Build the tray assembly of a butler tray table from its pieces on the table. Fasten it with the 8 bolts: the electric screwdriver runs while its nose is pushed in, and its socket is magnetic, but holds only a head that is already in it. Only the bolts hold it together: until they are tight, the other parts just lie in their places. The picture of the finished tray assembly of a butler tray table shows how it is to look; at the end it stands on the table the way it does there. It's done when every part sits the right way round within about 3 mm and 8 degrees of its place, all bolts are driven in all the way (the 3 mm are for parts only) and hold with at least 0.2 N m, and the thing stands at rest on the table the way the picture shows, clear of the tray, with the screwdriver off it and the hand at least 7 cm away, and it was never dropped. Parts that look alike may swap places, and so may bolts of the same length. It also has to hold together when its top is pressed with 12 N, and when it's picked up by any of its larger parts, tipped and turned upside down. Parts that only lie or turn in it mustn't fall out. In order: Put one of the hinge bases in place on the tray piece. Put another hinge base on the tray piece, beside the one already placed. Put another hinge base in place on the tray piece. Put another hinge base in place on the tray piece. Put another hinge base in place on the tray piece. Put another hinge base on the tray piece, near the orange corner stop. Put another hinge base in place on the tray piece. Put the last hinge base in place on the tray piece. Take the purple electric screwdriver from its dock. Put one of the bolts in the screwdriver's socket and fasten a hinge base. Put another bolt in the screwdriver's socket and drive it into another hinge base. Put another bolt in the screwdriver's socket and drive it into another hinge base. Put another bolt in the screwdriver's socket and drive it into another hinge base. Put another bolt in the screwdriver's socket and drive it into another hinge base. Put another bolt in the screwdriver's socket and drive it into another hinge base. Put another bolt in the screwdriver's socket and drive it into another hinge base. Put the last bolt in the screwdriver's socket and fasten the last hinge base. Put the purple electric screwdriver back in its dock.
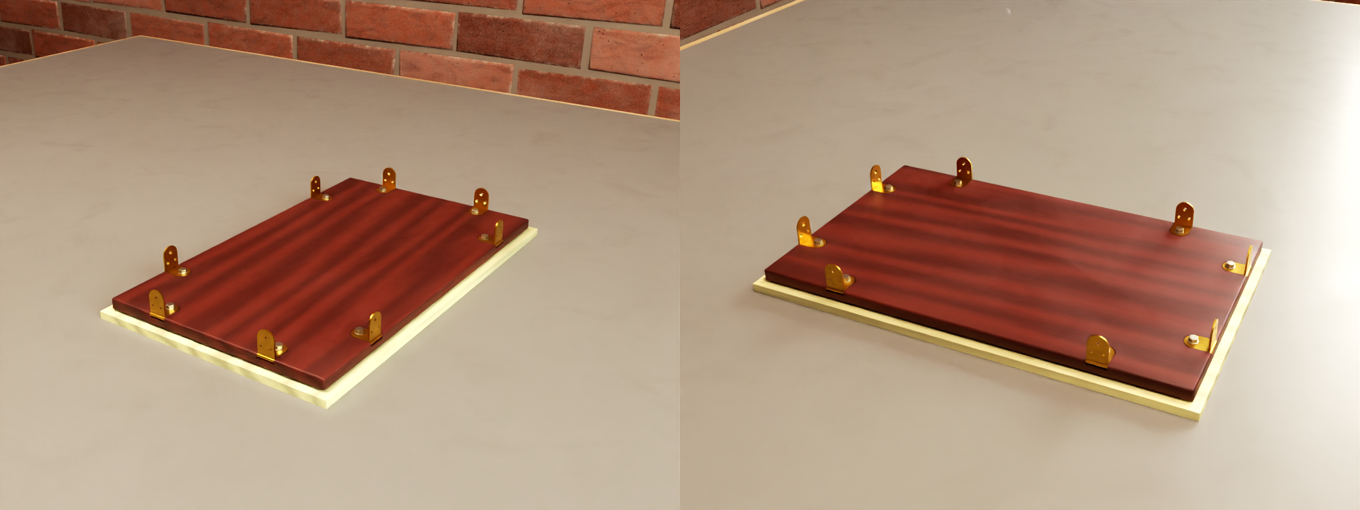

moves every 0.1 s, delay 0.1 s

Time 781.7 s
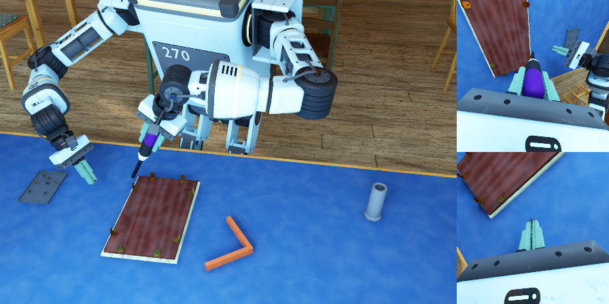C536 R403707494550584477447508416002e352652580 L448661478458589521420454537032e548618466

R550496492488493488500
R544497492489494489500
R534498492491496492500
R522500495495498495500
R512500497497499497500
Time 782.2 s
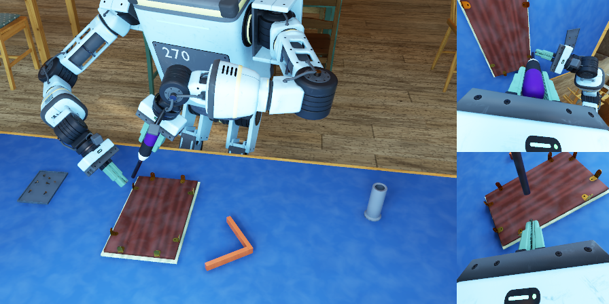C536 R426705490567567468457500410002e359661578 L448661478458589521420454537032e548618466

R505501499499499499500
hold
hold
hold
hold
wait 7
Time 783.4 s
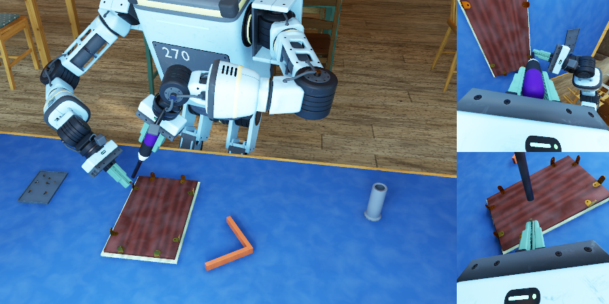C536 R428705489568565468458500409002e360662578 L448661478458589521420454537032e548618466

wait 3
L500503501
L499509503
L498515506
L498518508
L498516507
L498510504
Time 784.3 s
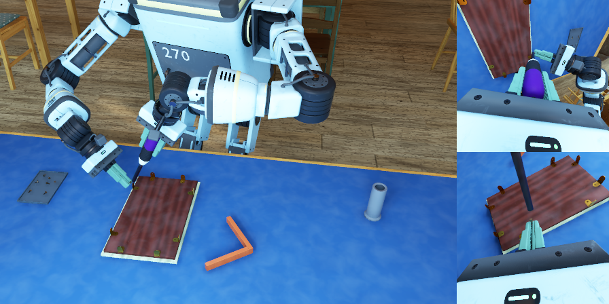C536 R428705489568566468458500409002e360662578 L448668480458589521420454537032e548621467

L498506502505489498500
L498503501513473494500
L498501500519462492500e499499500
L499500499520460491500
L499500499508482496500
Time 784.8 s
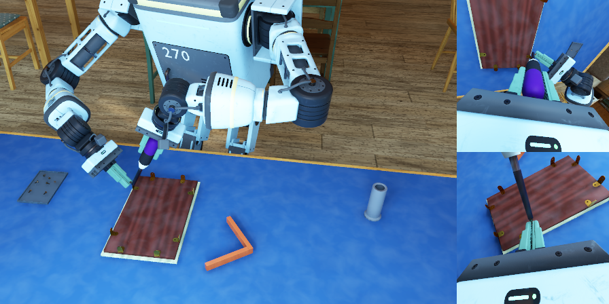C536 R428705489568566468458500409002e360662578 L447671481458588521410457500032e547623467

L499500501491517504500
L500499502481540509500
L502499502478547511500e501499500
L502500500478547511500
L502500498477547511500
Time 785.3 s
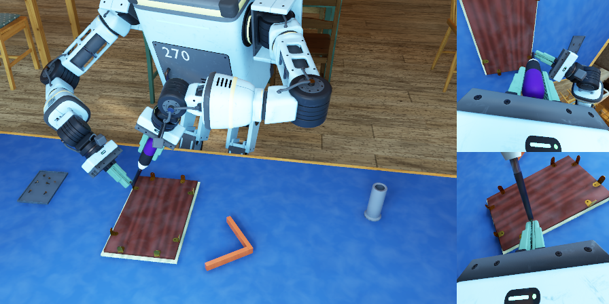C536 R428705489568565468458500409002e360662578 L447672482458589521417454532032e547623467

L501500497480542509500
L499500499484533507500e498497499
L499500500496509502500
L500499501510478496500
L501499501520458491500
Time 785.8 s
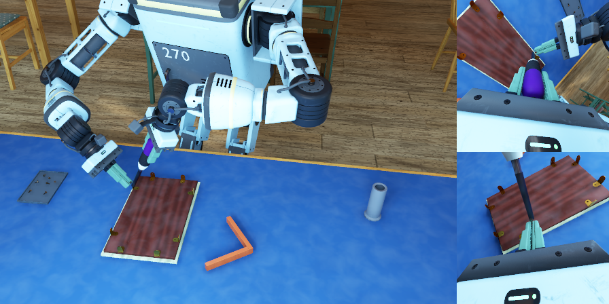C536 R428705489568565468458500409002e360662578 L447672481459589520460463584032e546623466

L500499501523453490500e501499500
L499499500523453490500
L500499500523453490500
L500500500517465492500
L500499500508484497500
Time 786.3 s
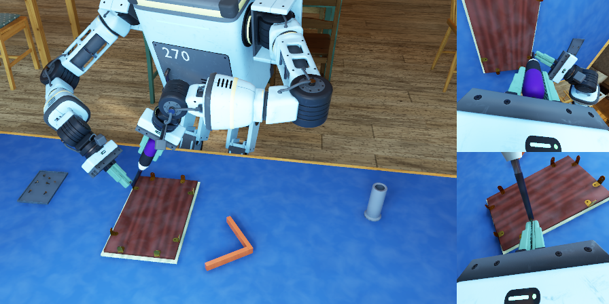C536 R428705489568565468458500409002e360662578 L447672481458588521411456508032e547624467

hold
L500499500500500500500
hold
hold
hold
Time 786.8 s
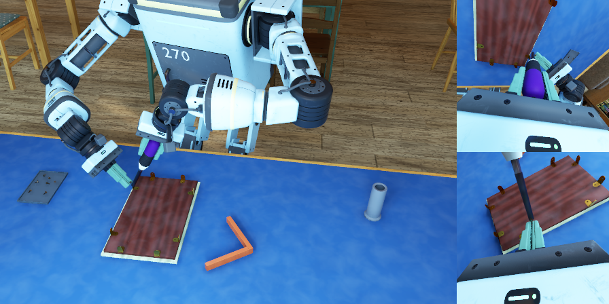C536 R428705489568565468458500409002e360662578 L447672481458588521409459492032e547624467

L501499500
L501498500
hold
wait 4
L500499500502495499500
L499500499508483496500
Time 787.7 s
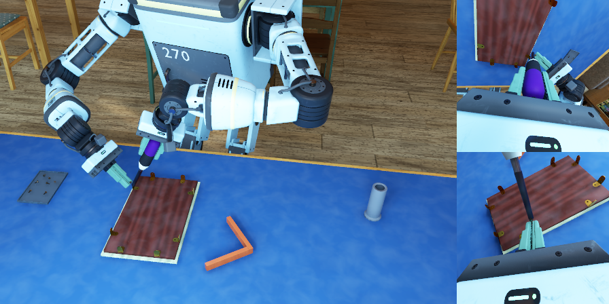C536 R428705489568565468458500409002e360662578 L447672481458588521409459492032e547624467

L498500499507486497500e498497500
L498499501495512503500
L499498502482536509500
L501499503478546511500
L502499502478547511500e501498499
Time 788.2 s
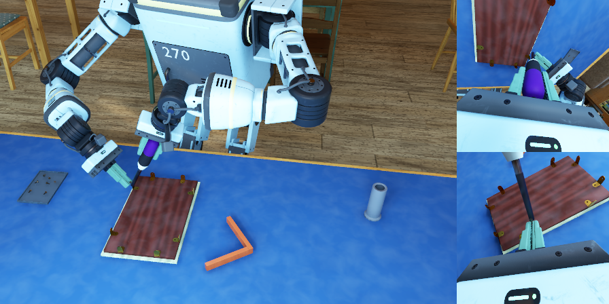C536 R428705489568565468458500409002e361662578 L446672481458588520410456504032e546623467

L502500501478547511500
L502500499478545510500
L502500498481539509500
L500500498490521505500
L499499498505489497500
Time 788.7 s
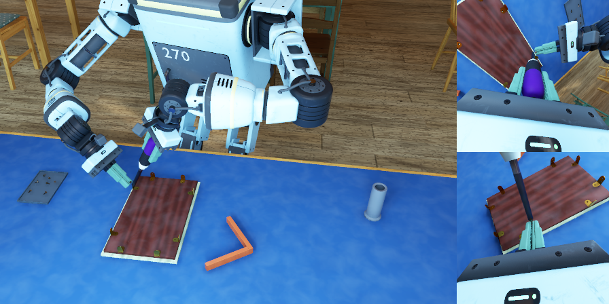C536 R428705489568566468458500409002e360662578 L447672481458589520457461581032e547624467

L498498500517463492500e497496500
L498498501522453490500
L499498502523453490500
L500501502524453490500
L501500501522456491500e502499500
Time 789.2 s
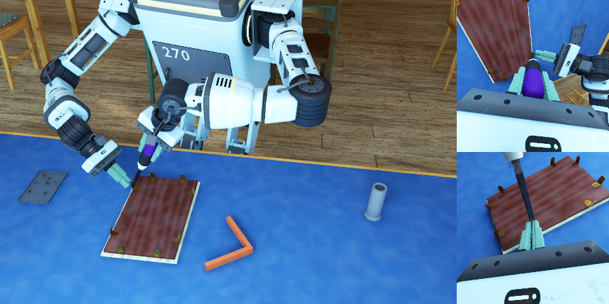C536 R428705489568565468458500409002e361662578 L446672481458589520418454533032e546623467

L501500500519461492500
L500499500510479495500
L500499500495511502500
L500499499482536508500
L500500499478546511500e499499500
